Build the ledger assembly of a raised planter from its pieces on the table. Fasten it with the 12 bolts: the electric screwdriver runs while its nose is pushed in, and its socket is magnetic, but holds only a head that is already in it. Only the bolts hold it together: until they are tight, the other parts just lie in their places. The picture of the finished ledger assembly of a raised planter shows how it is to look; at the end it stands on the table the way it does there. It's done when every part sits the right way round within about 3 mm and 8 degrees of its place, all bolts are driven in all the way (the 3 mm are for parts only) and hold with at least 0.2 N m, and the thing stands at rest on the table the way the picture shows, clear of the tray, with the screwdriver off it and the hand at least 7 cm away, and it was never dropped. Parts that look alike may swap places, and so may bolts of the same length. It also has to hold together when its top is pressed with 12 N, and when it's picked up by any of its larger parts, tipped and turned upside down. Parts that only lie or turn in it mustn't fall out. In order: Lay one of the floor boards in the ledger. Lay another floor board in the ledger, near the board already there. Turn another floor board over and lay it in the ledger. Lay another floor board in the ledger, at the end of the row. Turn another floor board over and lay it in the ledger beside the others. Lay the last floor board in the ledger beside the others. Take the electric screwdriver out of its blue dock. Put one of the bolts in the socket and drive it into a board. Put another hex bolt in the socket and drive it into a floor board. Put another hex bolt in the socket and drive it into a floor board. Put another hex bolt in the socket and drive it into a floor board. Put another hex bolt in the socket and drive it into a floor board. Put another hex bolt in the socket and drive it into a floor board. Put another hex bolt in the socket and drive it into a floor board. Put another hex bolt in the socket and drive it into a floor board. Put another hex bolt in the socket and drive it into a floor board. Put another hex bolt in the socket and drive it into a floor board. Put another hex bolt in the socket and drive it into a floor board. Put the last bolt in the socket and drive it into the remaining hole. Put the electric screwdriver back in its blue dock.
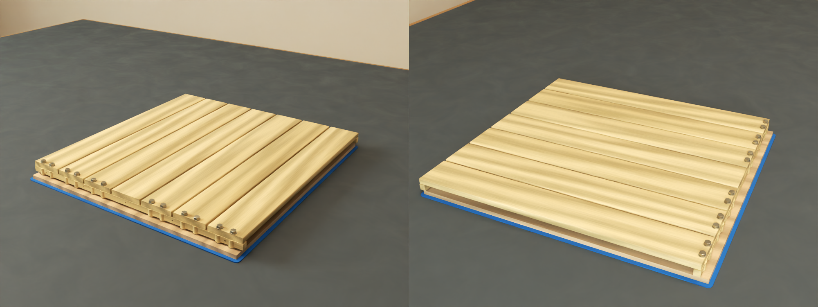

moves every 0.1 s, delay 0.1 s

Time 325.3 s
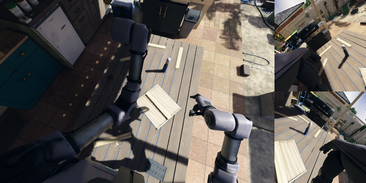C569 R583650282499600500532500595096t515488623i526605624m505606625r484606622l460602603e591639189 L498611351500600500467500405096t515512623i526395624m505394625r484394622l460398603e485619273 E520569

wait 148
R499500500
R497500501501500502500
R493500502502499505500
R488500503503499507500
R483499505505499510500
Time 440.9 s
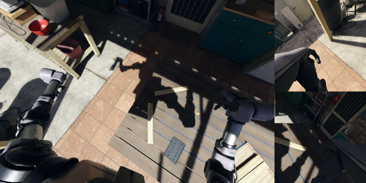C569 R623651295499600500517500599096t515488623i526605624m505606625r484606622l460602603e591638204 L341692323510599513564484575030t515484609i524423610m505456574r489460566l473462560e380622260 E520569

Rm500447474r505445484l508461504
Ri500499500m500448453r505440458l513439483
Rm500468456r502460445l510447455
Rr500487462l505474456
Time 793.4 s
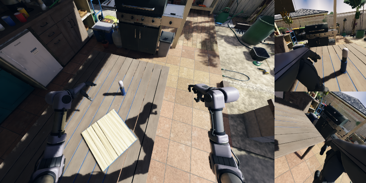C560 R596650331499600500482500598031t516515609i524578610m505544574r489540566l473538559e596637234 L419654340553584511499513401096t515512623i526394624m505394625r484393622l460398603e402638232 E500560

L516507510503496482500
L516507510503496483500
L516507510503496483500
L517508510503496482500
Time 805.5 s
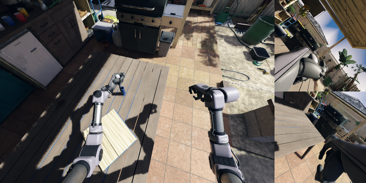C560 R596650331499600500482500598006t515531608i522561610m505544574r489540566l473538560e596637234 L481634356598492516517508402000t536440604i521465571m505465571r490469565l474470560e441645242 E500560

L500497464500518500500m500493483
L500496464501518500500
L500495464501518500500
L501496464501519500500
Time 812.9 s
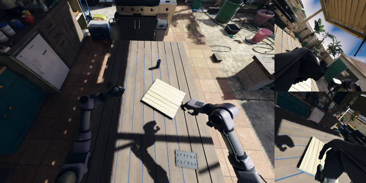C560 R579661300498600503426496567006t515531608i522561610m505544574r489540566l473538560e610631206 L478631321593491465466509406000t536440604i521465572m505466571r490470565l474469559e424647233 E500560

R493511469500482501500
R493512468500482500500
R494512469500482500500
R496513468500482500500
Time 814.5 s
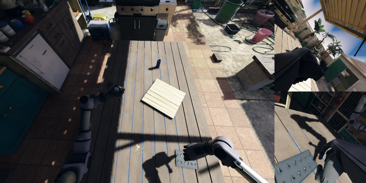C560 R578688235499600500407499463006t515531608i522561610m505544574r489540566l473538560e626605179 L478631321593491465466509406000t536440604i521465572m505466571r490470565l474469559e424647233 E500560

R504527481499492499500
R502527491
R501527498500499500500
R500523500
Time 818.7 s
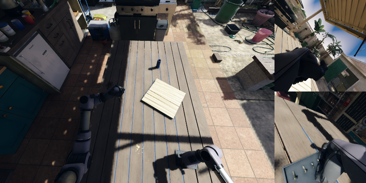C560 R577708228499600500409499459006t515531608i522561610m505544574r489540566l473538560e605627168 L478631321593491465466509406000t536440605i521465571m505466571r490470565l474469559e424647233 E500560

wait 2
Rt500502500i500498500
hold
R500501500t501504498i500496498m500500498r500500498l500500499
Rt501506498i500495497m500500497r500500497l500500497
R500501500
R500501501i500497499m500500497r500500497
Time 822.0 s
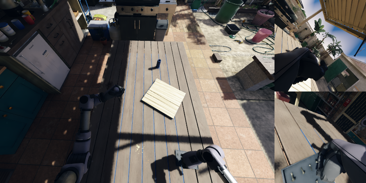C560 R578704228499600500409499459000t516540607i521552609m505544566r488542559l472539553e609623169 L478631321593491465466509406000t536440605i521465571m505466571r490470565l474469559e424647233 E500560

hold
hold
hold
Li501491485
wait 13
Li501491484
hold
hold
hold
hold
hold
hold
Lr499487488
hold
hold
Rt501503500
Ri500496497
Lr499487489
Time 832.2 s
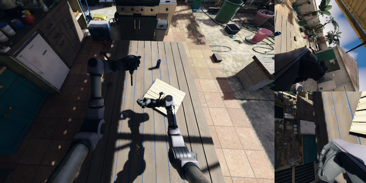C560 R496665318410480461458566562000t516542607i521552608m505544566r488542559l472539553e548646238 L500588341578471445439481423000t536440605i521465572m505466571r490470565l474469559e444622269 E500560

hold
hold
R500500500499500500500 B501500499
B509500493
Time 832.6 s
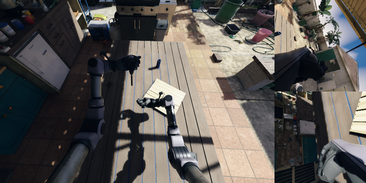C560 R496664318410480461459566562000t516542607i521552608m505544566r488542559l472539553e548646238 L500588341578471445439481423000t536440605i521465572m505466571r490470565l474469559e444622269 E500560

B523501482
B538501470
B549501462
B553501459
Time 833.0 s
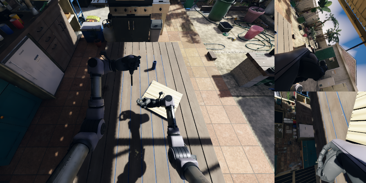C560 R501662319409480463459567562000t516542607i521552608m505544566r488542559l472539553e551644238 L506586342577471444438481424000t536440605i521465572m505466571r490470565l474469559e448620268 E500560

B550501460
B541501467
B528501478
B512500491
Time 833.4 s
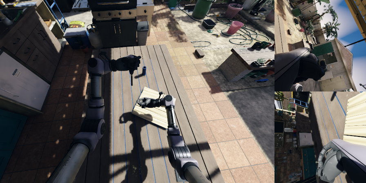C560 R499665323410480462459567562000t516542607i521552608m505544566r488542559l472539553e550647242 L503589346578471444438482424000t536440604i521465571m505466571r490470565l474469559e446623272 E500560

hold
hold
hold
hold
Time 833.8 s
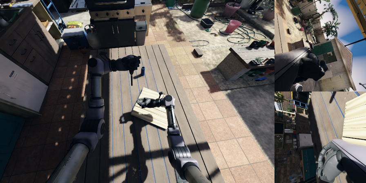C560 R496664318410480462459567562000t516542607i521552608m505544566r488542559l472539553e548645239 L500587341578471445439481423000t536440605i521465571m505466571r490470565l474469559e444621269 E500560

hold
hold
hold
hold
hold
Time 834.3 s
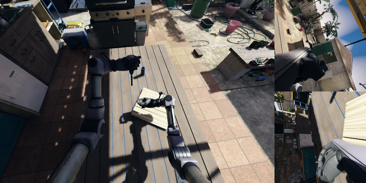C560 R496664318410480462459567562000t516542607i521552608m505544566r488542559l472539553e548645239 L500587341578471445439481423000t536440604i521465571m505466571r490470565l474469559e444622269 E500560

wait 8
Rt501502500
hold
hold
hold
hold
Lr499487488
hold
hold
Lr499487489
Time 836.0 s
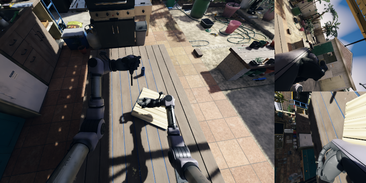C560 R496664318410480462459567562000t516542608i521552609m505544566r488542559l472539553e548645239 L500587341578471445439481423000t536440604i521465571m505466571r490470565l474469559e444622269 E500560

hold
Lm500491487
hold
hold
hold
hold
hold
hold
Lm500492486
hold
hold
hold
hold
hold
hold
hold
hold
Rt501502499
Lr499487490
hold
hold
hold
hold
hold
hold
Lr499487489
hold
hold
hold
hold
hold
hold
hold
hold
hold
Lm500492485
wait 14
Lm500492486
hold
hold
hold
hold
hold
hold
hold
R497497505499499500500 L500506498500503499500
R493492514497498499500 L501516495499508497500
R489488521496497499500 L501523494499512495500
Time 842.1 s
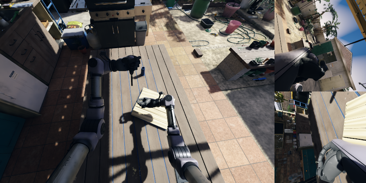C560 R495663319410479461458568560000t516542607i521552609m505544566r488542559l472539553e547643242 L500590340575469442436482426000t536440604i521465571m505466571r490470565l474469559e444621269 E500560

R488487522496496499500 L500525494499514495500
R490487518497497499500 L500526493499514496500
R494487511 L501525493499513496500
R498491505 L501517494500509497500
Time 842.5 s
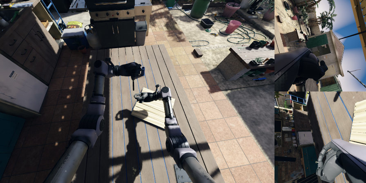C560 R491658327412478458456571555000t516542607i521552609m505544566r488542559l472539553e545637251 L500599337562463431422486439000t536440604i521465571m505466571r490470565l474469559e444616273 E500560

R500496502 L500506497
hold
hold
hold
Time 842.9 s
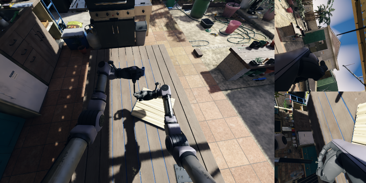C560 R490656328412479458457571555000t516542607i521552609m505544566r488542559l472539553e544637252 L500604335555461426417488445000t536440604i521465571m505466570r490470565l474469559e444611276 E500560

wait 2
L500500501500500500500
hold
L500499500
hold
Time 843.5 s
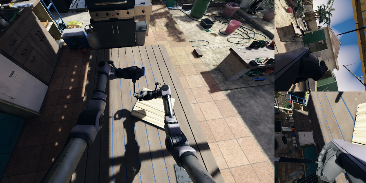C560 R490656328412479458457571555000t516542607i521552609m505544566r488542559l472539553e544637252 L500604335555461426417488445000t536440604i521465571m505466570r490470565l474469559e444611276 E500560

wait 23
Lr499487490
hold
hold
hold
hold
hold
hold
hold
hold
hold
hold
hold
hold
hold
hold
hold
hold
hold
hold
hold
hold
Lr499487489
hold
hold
hold
R500499500
R499496502
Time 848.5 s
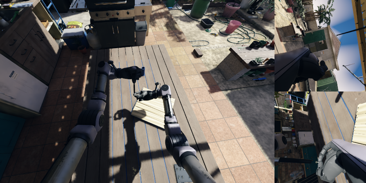C560 R490656328412479458457571555000t516542607i521552609m505544566r488542559l472539553e544637252 L500604335555461426417488445000t536440604i521465571m505466570r490470565l474469559e444611276 E500560

R499494503
R499493503
R500493502
hold
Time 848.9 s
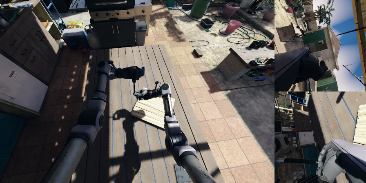C560 R490653329412479458457571555000t516542607i521552609m505544566r488542559l472539553e544636253 L500604335555461426417488445000t536440604i521465571m505466570r490470565l474469559e444611276 E500560

hold
hold
hold
hold
hold
Lr499487490
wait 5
R500499501
R500497501
R501496502
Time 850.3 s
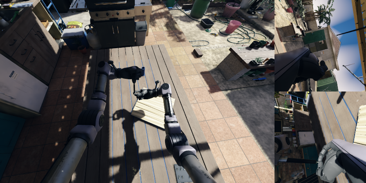C560 R490652330412479458457571555000t516542607i521552608m505544566r488542559l472539553e544636253 L500604335555460426417488445000t536440604i521465571m505466570r490470565l474469559e444611276 E500560

hold
hold
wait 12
Lm500491487
Lr499487489
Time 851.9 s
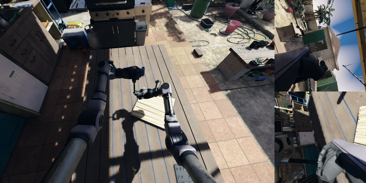C560 R490651330412479458457571555000t516542607i521552609m505544566r488542559l472539553e544636254 L500604335555461426417488445000t536440604i521465571m505466571r490470565l474469559e444611276 E500560

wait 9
Lm500492486
hold
hold
hold
hold
hold
Lr499487490
R500500500i500497498
Rt500501500i500499500
Rt500499500i500501500
hold
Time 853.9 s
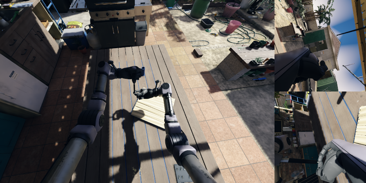C560 R490652330412479458457571555000t516542608i521552609m505544566r488542559l472539553e544636253 L500604335555460426417488445000t536440604i521465571m505466571r490470565l474469559e444611276 E500560

Rt500498500i500501500
Rt500498500i500501500
Rt500496500i500504500
Rt500496500i500505500
Rt500496500m500500501r500500501l500500501
Rm500500504r500499504l500499503
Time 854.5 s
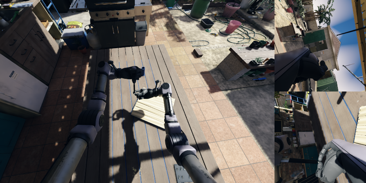C560 R490651330412479458457571555000t516538608i522556609m505544566r488542559l472539553e544636253 L500604335555460426417488445000t536440604i521465571m505466571r490470565l474469559e444611276 E500560

Rt500498501m500500506r500499505l500499504
R504503501t499496501i500503501m500500506r500499505l500499504
R511507502l500499503
R525508502m500500502r500500502l500499502
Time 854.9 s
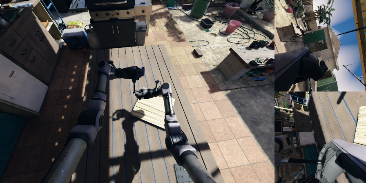C560 R492652330412479458456571555003t516534608i522559609m505544573r489540564l473538557e546635254 L500604335555461426417488445000t536440604i521465571m505466571r490470565l474469559e444611276 E500560

R536509501501499499500t500499500i500501500
R537511503505497496500r500500501l500500501
R532512508510495493500 L500502500501499500500
R521510511513493491500 L501512496504496501500
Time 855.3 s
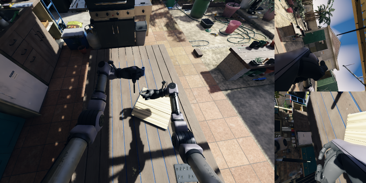C560 R504657331412482456457571557006t515532608i522561610m505544574r489540565l473538559e553634256 L500604335555460426417488445000t536440604i521465571m505466571r490470565l474469559e444611276 E500560

R512508511515493490500 L503525492507492502500
R508509510515493490500 L505534489509489502500
R506510510514493490500 L506536489510488502500
R505508512514493490500 L507539488511487502500
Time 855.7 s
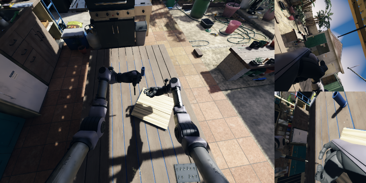C560 R512662335416505445460563567006t515532608i522561610m505544574r489540566l473538559e555626265 L501614332563468429424492435000t536440604i521465571m505466571r490470565l474469559e445621269 E500560

R504507511515493489500 L507540486511487503500
R505508509514493489500 L507539486510488503500
R505509510514494490500 L507538488510488502500
R505508511515493490500 L506537491508490502500
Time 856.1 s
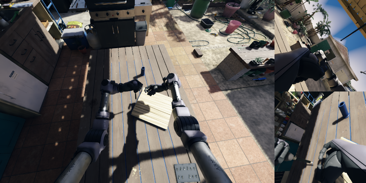C560 R515667340427533441462553576006t515532608i522561610m505544574r489540566l473538559e552617272 L505634326578483440440503420000t536440604i521465571m505466570r490470565l474469559e447636253 E500560

R504509510514493490500 L504534493506494502500
R504508511515493490500 L501532496503497501500
R505508510515493490500 L500526499
R505509510515493490500 L499515500
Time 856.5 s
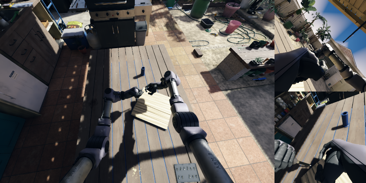C560 R517671344437553443461542582006t515532608i522561610m505544574r489540566l473538559e550614274 L507647324583488446446508416000t536440604i521465571m505466570r490470565l474469559e447638251 E500560

R504509510514494490500 L499504500
R504509510514494490500
R505510509514493490500
R505510509514493490500
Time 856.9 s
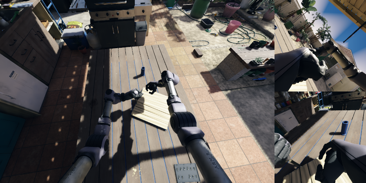C560 R520677349455575452457528586006t515532608i522561610m505544574r489540566l473538559e547615273 L507651324583488446446508416000t536440604i521465571m505466570r490470565l474469559e446637252 E500560

R505509509514493490500
R504509508515493490500
R504510508515494490500
R504510508514494490500
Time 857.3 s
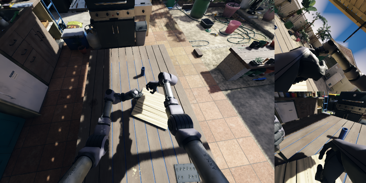C560 R523681353472590467451516586006t515532608i522561610m505544574r489540566l473538559e544619270 L507651324583488446446508416000t536440604i521465571m505466570r490470565l474469559e446637252 E500560

R505510508514493490500
R504510508515493490500
R505511508515493490500
R505511508514493491500 Lr499487489
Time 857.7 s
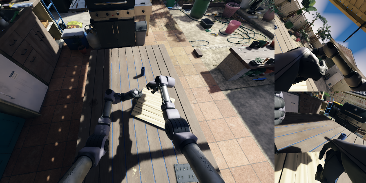C560 R525686357487598483445507583006t515532608i522561610m505544574r489540566l473538559e542622267 L507651324583488446446508416000t536440604i521465571m505466570r490470565l474469559e446637252 E500560

R504511507512494492500
R503507504508497494500
hold
hold
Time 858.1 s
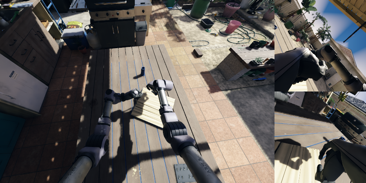C560 R527690360499600499439500579006t515532608i522561610m505544574r489540566l473538559e540625265 L507651324583488446446508416000t536440604i521465571m505466570r490470565l474469559e446637252 E500560

hold
Lr499487490
hold
hold
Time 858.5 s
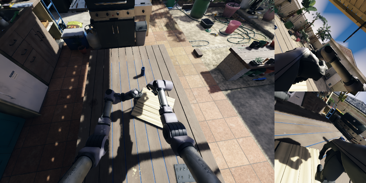C560 R528690360500600500439500579006t515532608i522561610m505544574r489540566l473538559e540625264 L507651324583488446446508416000t536440604i521465571m505466570r490470565l474469559e446637252 E500560

hold
hold
hold
hold
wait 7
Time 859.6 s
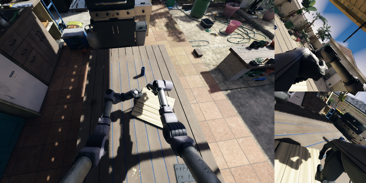C560 R528690360499600500439500579006t515532608i522561610m505544574r489540566l473538559e540625264 L507651324583488446446508416000t536440604i521465571m505466570r490470565l474469559e446637252 E500560

hold
Lm500491487
hold
hold
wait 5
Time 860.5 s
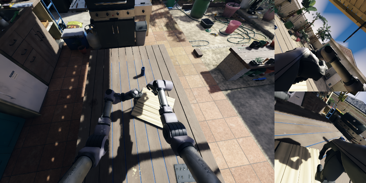C560 R528690360499600500439500579006t515532608i522561610m505544574r489540566l473538559e540625264 L507651324583488446446508416000t536440604i521465571m505466570r490470565l474469559e446637252 E500560

hold
hold
hold
hold
hold
hold
Li501492484
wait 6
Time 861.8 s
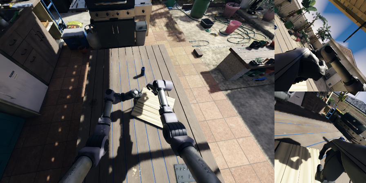C560 R528690360499600500439500579006t515532608i522561610m505544574r489540566l473538559e540625264 L507651324583488446446508416000t536440604i521465571m505466570r490470565l474469559e446637252 E500560

hold
hold
hold
hold
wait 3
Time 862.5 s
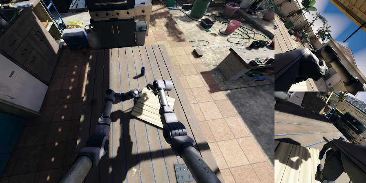C560 R528690360499600500439500579006t515532608i522561610m505544574r489540566l473538559e540625264 L507651324583488446446508416000t536440604i521465571m505466570r490470565l474469559e446637252 E500560

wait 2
L500501501
L499503501
L498504501
L498504501
L499503501
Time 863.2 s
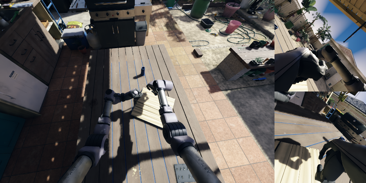C560 R528690360499600500439500579006t515532608i522561610m505544574r489540566l473538559e540625264 L506652324583488446446508416000t536440604i521465571m505466570r490470565l474469559e446637253 E500560

L500501501
L500500501
L500500501501499501500
hold
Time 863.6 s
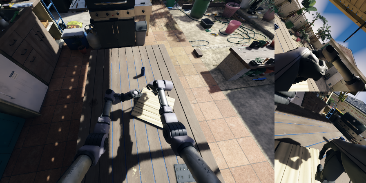C560 R528690360499600500439500579006t515532608i522561610m505544574r489540566l473538559e540625264 L506653324583487446446508416000t536440604i521465571m505466570r490470565l474469559e446636254 E500560

hold
L500499500
hold
hold
hold
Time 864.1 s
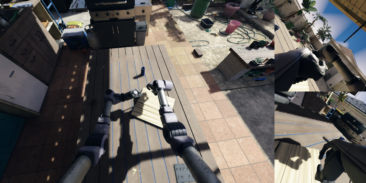C560 R528690360499600500439500579006t515532608i522561610m505544574r489540566l473538559e540625264 L506653325584488447447508415000t536440604i521465571m505466570r490470565l474469559e446636253 E500560

hold
hold
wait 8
L501500499
L501500498
